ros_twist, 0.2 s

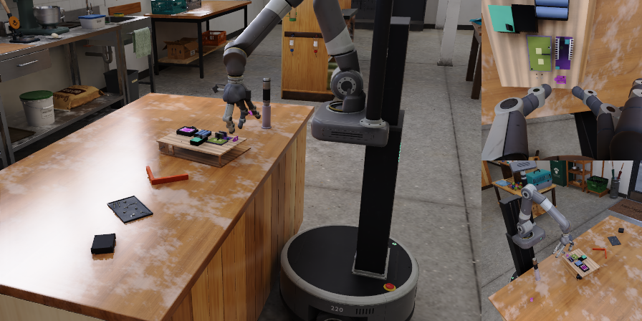R 463 147 119, 1 -1 -100, -22 -98 1, 39, tips 0 -32 176, 30 125 157, 0 30 178, -30 121 160. Base. Camera -168 1866 751, 31 -87 -39, -94 -33 -2

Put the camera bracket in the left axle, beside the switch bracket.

twist: {linear: {x: 0.003, y: -0.074, z: 0.104}, angular: {x: -0.02, y: -0.01, z: -0.23}}
gripper: {position: 0.048}
thumb: {thumb_x: 0.000, thumb_y: 0.000, thumb_z: 0.000}
index: {index_x: 0.000, index_y: 0.000, index_z: 0.000}
middle: {middle_x: 0.000, middle_y: 0.000, middle_z: 0.000}
ring: {ring_x: 0.000, ring_y: 0.000, ring_z: 0.000}
cmd_vel: {linear: {x: 0.000, y: 0.000}, angular: {z: 0.00}}
